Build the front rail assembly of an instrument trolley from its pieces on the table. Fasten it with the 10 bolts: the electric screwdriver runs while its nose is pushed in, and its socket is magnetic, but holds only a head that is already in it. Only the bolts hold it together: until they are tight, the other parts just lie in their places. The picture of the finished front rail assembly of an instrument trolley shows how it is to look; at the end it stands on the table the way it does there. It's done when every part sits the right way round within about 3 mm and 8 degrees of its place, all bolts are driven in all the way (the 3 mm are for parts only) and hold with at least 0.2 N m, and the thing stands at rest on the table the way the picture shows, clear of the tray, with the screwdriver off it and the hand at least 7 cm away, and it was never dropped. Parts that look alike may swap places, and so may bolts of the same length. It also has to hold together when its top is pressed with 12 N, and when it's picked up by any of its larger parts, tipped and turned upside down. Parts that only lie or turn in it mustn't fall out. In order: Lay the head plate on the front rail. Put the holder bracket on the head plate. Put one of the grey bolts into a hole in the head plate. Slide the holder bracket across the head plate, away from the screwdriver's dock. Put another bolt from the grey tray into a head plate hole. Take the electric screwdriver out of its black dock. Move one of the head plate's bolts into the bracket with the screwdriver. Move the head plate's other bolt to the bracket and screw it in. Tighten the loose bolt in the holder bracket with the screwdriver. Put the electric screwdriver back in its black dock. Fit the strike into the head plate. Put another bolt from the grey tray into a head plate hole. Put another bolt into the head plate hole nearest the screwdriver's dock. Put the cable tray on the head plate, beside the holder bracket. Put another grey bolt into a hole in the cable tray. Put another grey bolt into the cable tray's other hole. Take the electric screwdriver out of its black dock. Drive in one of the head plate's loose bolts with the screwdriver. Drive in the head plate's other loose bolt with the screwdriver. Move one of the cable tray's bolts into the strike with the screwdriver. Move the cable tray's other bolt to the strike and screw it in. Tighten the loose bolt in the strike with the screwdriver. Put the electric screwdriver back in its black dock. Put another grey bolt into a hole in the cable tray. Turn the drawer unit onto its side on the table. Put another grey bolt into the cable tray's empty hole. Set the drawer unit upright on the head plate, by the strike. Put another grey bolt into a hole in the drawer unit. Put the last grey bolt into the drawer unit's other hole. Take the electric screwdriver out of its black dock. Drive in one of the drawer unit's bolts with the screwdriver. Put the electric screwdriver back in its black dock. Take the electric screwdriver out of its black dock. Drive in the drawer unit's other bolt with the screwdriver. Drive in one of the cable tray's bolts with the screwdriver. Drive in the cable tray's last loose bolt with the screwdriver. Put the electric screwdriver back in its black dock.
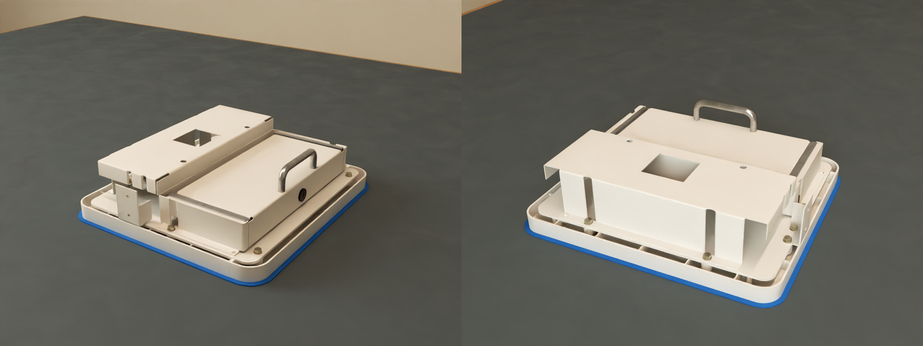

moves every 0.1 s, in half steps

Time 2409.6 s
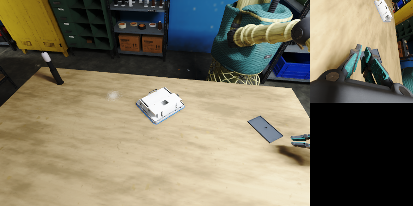C547 R658664341431561538516462591011e669580426

R492518552491530520500e506492504
R489518554491530520500
R489514554491530520500
R489510556489530520500
R491510556489530520500e506490508
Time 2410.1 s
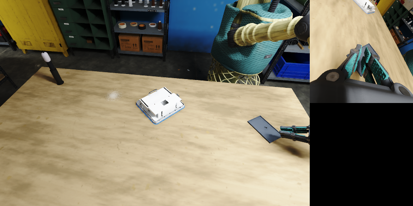C547 R655668356432553551547478585011e672577428

R489510556491530520500
R489512556491530522500e528492509
R491512556491530522500e559496515
R493516556491528520500e573504515
R494524544493522516500
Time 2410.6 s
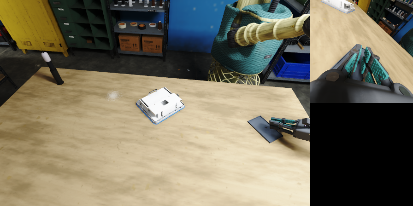C547 R653672371438545564571496570011e682576432

R497528524496514510500
R498524508
hold
R500502500500500500500
hold
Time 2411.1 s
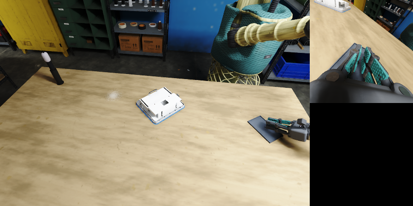C547 R652676373440544567574499567011e685578431

hold
hold
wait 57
R502504502
R500510502500498500500
R500514502
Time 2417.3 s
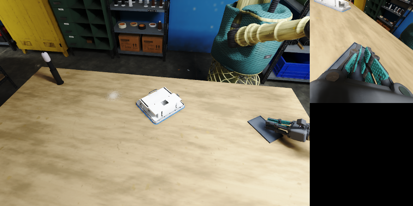C547 R652677374440544566574499568011e685579431

R500514502
R500508502
hold
R500500502500500500489
hold
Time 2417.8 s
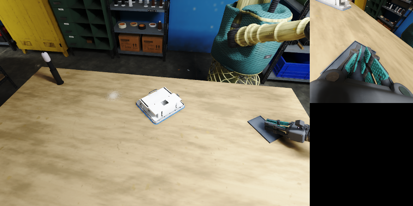C547 R652679374439544566573499568009e686579431

R500500500
hold
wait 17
R500496500
R502484500498500500500
R502472502494500496500
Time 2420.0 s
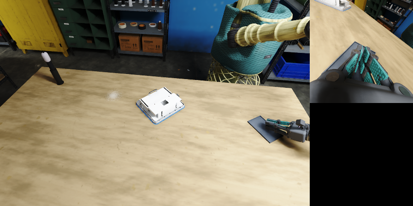C547 R652677374440545566573499568006e686579431

R502470502485500485500
R502474502475500477500e462432534
R502476500473500475500
R502476498473500475500
R504478498473500475500
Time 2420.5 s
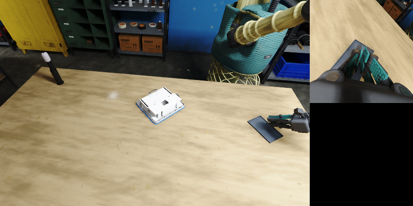C547 R653671374451570553573499568006e677562440

R502478500473500475500e446436542
R500476498473500475500
R500476498473502475500
R502478498473502475500
R502480500475500477500
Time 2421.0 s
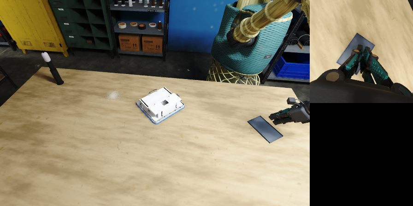C547 R653665373470590533573499568006e663547452

R500484500479500481500e448464538
R500488498485500487500
R500494498492500494500
hold
hold
hold
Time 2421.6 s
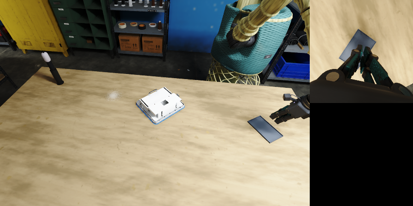C547 R653663373478594525573500568006e655541458

hold
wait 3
R498500502 B500500497
R490500504500502500500 B500500491
R478498507 B500500485
R468498508500504500500 B500500479
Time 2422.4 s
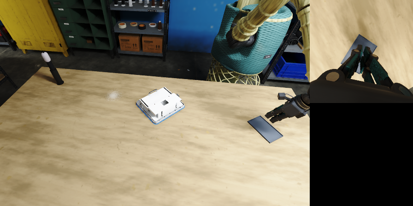C547 R646663375478594525575500566006e651541460

R463498510500506500500 B500500473
R463500512500506500500e474496507 B500500467
R463500514500506500500 B500500461
R465500516500506500500 B500500455
R467498516500504500500 B500500450
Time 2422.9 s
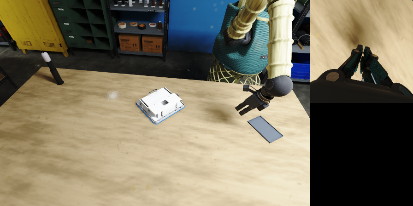C547 R610663389484594529587499550006e631540470

R471498517500504500500 B500500446
R473498517500504500500 B500500441
R475498517500504500500 B500500436
R475498519500504500500e483496511 B500500432
R477500519500504500500 B500500429
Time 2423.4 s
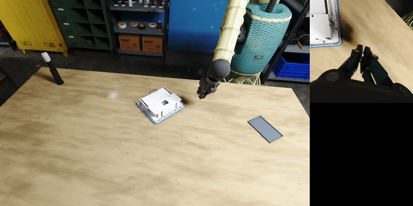C547 R564663420492594532597499525006e606538491

R483500517500504502500 B500500426
R487500517500504502500 B500500422
R489498518 B500500420
R489498516500502500500 B500500419
R492498510 B500500417
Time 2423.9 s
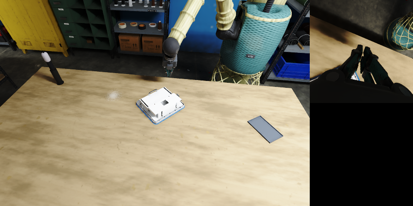C547 R522663472503594533600499493006e586538525

R496498508500502500500 B500500416
R498498508 B500500416
R500498506 B500500415
R500498504 B500500415
R502498500 B500500416
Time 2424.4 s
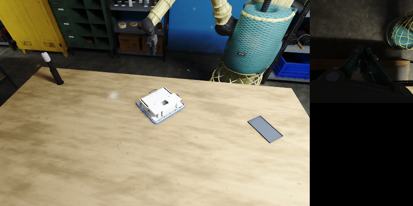C547 R499663535514594530592499461006e576538565

B500500417
R502500492 B500500420
R501500488e498502500 B500500421
R501498486500498500500 B500500424
R501498486 B500500427
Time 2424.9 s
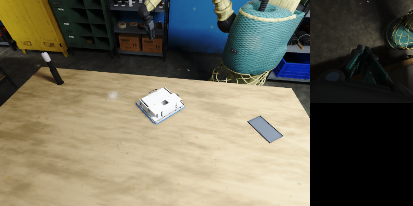C547 R497663596522594525576499435006e579538602

R499498482500498500500 B500500431
R497498480502496500500 B500500435
R495500478502496500500 B500500438
R495500476500496500500 B500500443
R493500474500496500500 B500500448
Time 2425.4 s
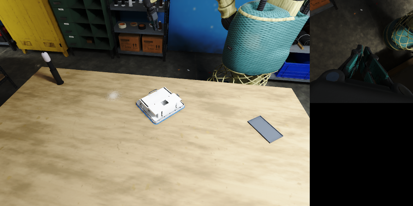C547 R507663639527594520561499421006e589539627

R491498470500496500500 B500500453
R490498467500496500500e494502490 B500500458
R489498469500496500500 B500500463
R488500467500494500500 B500500470
R484500463500494500500 B500500476
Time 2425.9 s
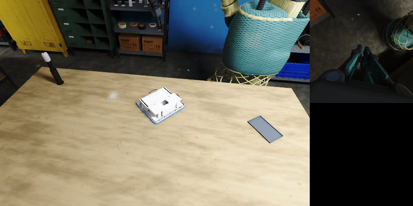C547 R515663660529594516552499414006e597539639

R482500463500494500500 B500500482
R484500465500494502500e493506486 B500500488
R484500463 B500500494
R484498465500496500500 B502500499
R485498469500494500500 B509500500
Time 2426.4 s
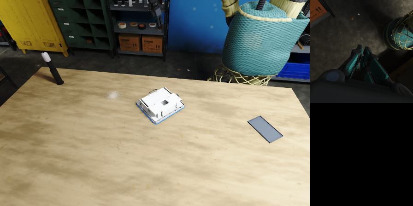C547 R514663657528594517552499415006e596541638

R489500477 B517500501
R495502488 B525500501
B533500501
R498500498 B541500501
R496502500500500498500 B547500501
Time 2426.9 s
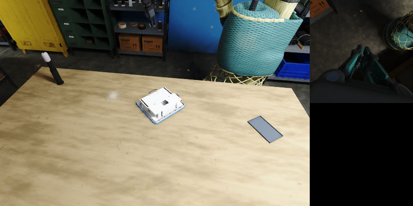C547 R498663652528595517554499416006e581541634

R498502500 B553500500
Re502500508 B559500500
B563500501
B567500501
B569500500
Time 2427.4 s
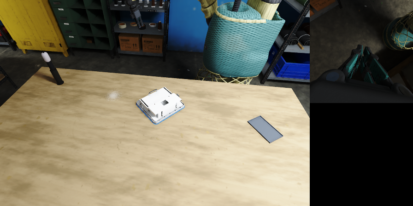C547 R465663648528594517554499416006e548541631

B570500500
B571500501
B570500501
B569500501
B566500501
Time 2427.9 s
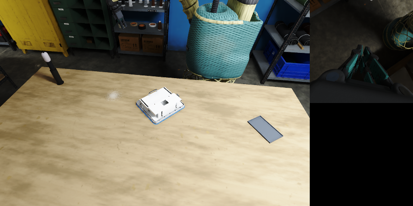C547 R427663643529594517554499416006e510541627

R502498500 B562500500
B557500500
B552500500
B546500501
B539500501
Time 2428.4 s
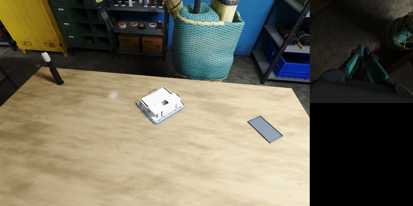C547 R397663640529594517554499416006e480541623

B532500500
B524500500
B515500500
B507500500
R502498496 B502500504
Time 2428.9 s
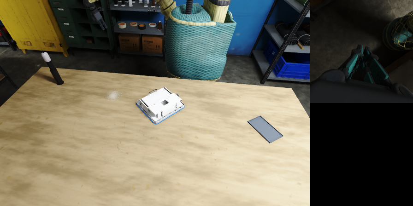C547 R386663638529594517554499416006e469541622

R495498486500498502500 B500500512
R486500467502494500500 B499500522
R482500451502492500500 B499500532
R483498443500492500500 B499500541
R483498441500492500500e489508475 B499500550
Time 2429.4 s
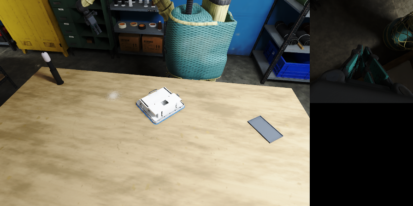C547 R376663610525594522566499425006e462542605

R485500441500492500500 B500500558
R489500445500492500500 B500500565
R492500450500492500500 B500500571
R500498458500494502500 B500500575
R502498464500496502500 B500500578
